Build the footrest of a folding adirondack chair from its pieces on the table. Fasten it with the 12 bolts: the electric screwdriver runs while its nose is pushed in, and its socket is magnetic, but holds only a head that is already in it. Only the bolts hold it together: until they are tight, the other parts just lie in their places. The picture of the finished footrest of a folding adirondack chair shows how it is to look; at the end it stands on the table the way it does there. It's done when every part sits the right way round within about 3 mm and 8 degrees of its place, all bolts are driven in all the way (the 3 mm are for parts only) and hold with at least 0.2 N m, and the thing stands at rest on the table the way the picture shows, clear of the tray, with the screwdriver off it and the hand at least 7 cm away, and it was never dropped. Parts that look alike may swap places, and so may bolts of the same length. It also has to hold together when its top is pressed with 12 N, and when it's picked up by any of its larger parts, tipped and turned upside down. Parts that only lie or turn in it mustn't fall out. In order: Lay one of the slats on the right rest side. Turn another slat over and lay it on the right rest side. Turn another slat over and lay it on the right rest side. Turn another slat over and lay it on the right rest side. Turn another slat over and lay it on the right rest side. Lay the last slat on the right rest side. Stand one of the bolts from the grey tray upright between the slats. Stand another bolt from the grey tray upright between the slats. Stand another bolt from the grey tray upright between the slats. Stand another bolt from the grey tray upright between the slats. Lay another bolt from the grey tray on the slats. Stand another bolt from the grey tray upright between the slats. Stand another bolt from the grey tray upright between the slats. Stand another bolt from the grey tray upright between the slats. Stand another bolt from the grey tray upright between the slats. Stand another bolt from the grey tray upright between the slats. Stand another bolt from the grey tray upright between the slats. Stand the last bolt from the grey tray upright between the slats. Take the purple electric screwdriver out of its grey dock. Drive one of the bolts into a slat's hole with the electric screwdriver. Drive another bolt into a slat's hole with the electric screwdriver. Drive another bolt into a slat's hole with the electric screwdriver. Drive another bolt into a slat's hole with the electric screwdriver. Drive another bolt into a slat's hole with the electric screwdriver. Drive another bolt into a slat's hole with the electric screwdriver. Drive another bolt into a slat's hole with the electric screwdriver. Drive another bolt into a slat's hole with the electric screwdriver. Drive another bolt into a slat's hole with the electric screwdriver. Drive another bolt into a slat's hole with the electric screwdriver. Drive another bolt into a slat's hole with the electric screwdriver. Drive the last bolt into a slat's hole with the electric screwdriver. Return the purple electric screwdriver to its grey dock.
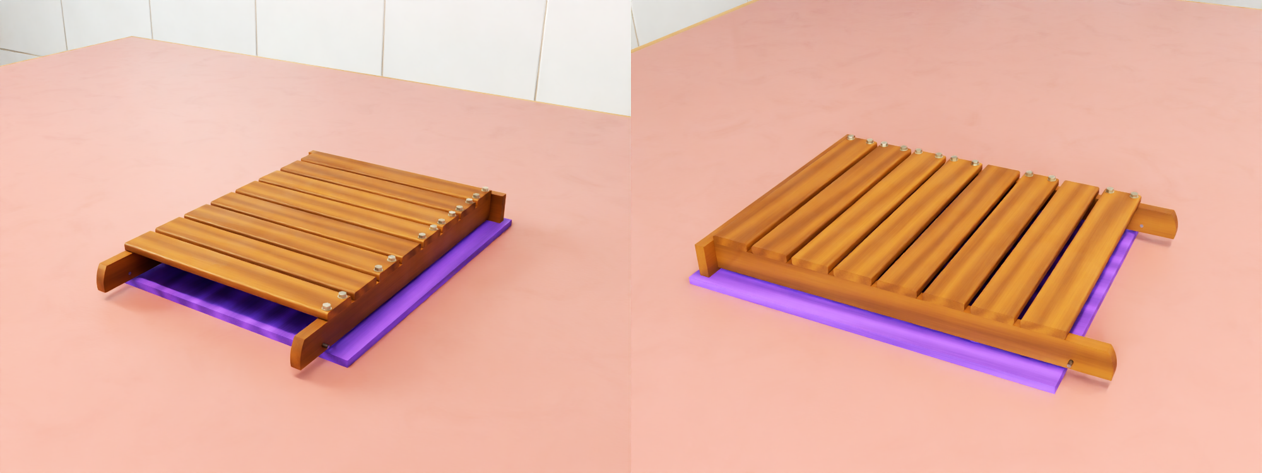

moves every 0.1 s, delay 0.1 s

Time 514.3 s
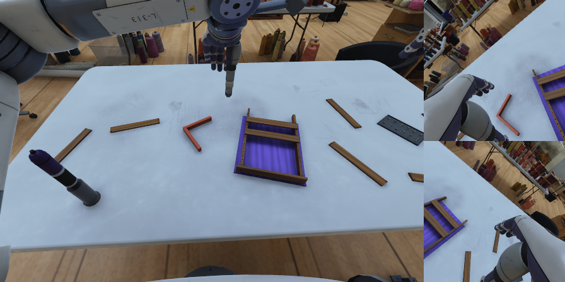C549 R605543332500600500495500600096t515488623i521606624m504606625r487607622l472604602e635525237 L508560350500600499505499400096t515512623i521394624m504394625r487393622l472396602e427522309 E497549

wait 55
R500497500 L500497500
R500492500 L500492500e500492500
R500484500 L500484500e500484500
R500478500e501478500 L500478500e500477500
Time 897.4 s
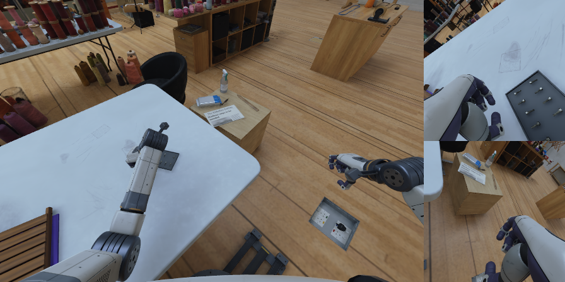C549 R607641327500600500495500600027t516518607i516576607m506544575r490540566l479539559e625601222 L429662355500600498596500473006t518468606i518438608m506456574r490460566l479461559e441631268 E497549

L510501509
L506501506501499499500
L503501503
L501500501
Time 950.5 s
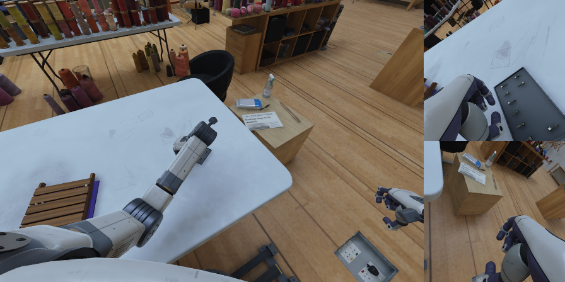C549 R628640296500600500521500598027t516518607i516576607m506544575r490540566l479539559e619601191 L471663368501600500587499451005t518467607i518439608m507456574r490460566l479461559e450629285 E512549

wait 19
L500500501500498500500t500501500
L500501502500495501500
L501503503500490501500i500499500
L501505505500484501500
L501506507500479501500t500501500
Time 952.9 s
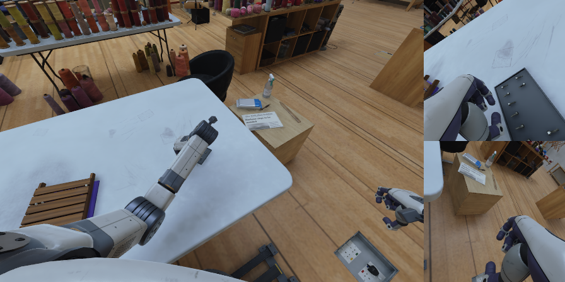C549 R628640296500600500521500598027t516518607i516576607m506544575r490540566l479539559e619601191 L471663369500600500591500459006t518468606i518438608m507456574r490460566l479461559e454628288 E512549

L501506508500477501500e515485521
L502506507500477501500e511482524
L501506507500477501500e509480526
L501506507500478501500i500499500e510477525
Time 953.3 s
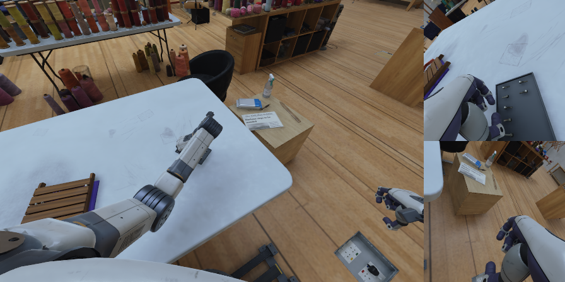C549 R628640296500600500521500598027t516518607i516576607m506544575r490540566l479539559e619601191 L472666372499600500599501489007t518469606i518438608m507456574r490460566l479461559e460621297 E512549

L501506507500479501500e510476525
L501505506500482501500
L501505505500486500500e508482517
L501506503500491500500
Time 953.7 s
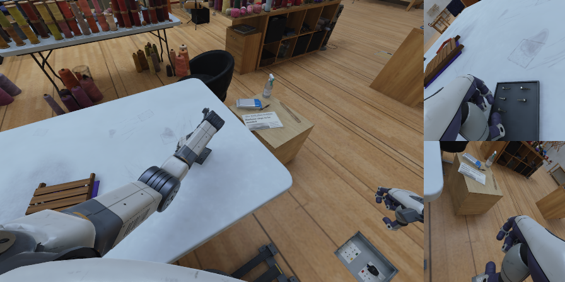C549 R628641296500600500521500598027t516518607i516576607m506544575r490540566l479539559e619601191 L472668374497600500599503514007t518469606i518437608m507456574r490460566l479461559e463614303 E512549

L500509502500495500500
L501510500e501494505
L500510500
L499508500
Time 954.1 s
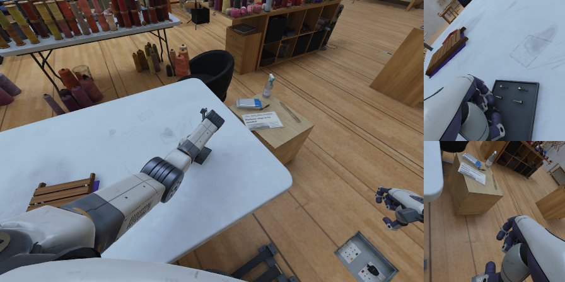C549 R628640296500600500521500598027t516518607i516576607m506544575r490540566l479539559e619601191 L473671375497600499597503523007t518469606i518437608m507456574r490460566l479461559e465610307 E512549

L499506500e497499502
L500503500500500500500t500499500i500501500
L499503500t500497499i500503499m500500499r500500499l500500499
L499504500t500494498i500505498m500500497r500500497l500500497e497499502
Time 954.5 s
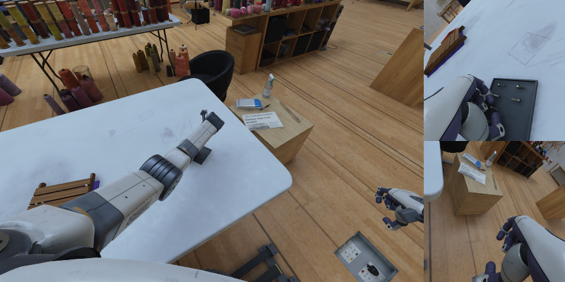C549 R628641296500600500521500598027t516518607i516576607m506544575r490540566l479539559e619601191 L472673375497600500597503523007t518468606i518437607m507456574r490460566l479461559e464609308 E512549

L499504500i501505498
Lt501496499m500500497r500500497
Li500502500m500500497r500500497l501499498
Lt500498500i500502500m500500497l501499498
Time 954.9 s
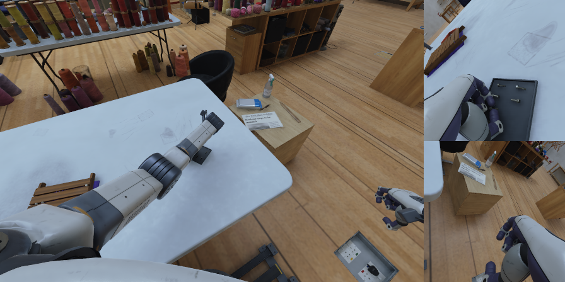C549 R628640296500600500521500598027t516518607i516576607m506544575r490540566l479539559e619601191 L472674375497600500597503523000t518463604i519442605m507456571r490460563l479461556e463608309 E512549

Lt500498500m500500497r500500497l500499498
Lt500498500i500502500m500500497l500500498
L501499499t500498500i500502501m500500497r500499497l500500498
L501495499t500498500i500502501m500500497l500499498
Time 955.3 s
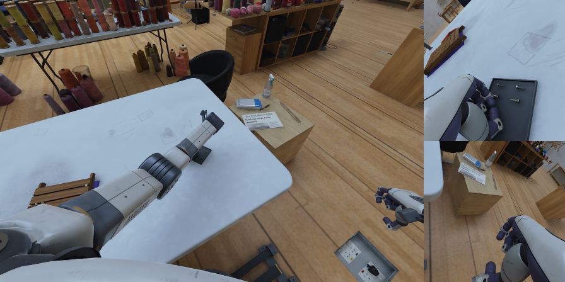C549 R628640296500600500521500598027t516518607i516576607m506544575r490540566l479539559e619601191 L472674375497600500597503523000t518460603i519444605m507456567r490460559l479460553e463608309 E512549

L501492499t500498500i500503500m500500497r500499498
L500491500t500497500m500499498r500499498l500499499
L500492500t500497499i500503499m500499498l500499499
L500495500t500496499r500499499
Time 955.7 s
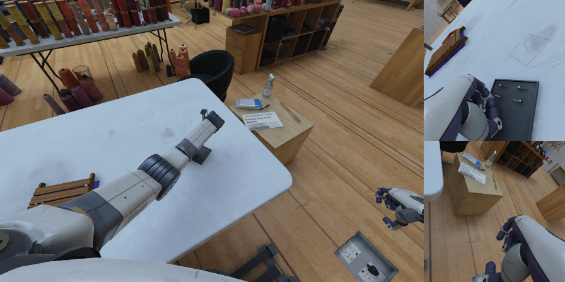C549 R628640296500600500521500598027t516518607i516576607m506544575r490540566l479539559e619601191 L472671375497600499597503523000t518459604i519446606m507456563r490458557l478458552e462609308 E512549

L500498500i501504498r500498499
hold
Li501505498
hold
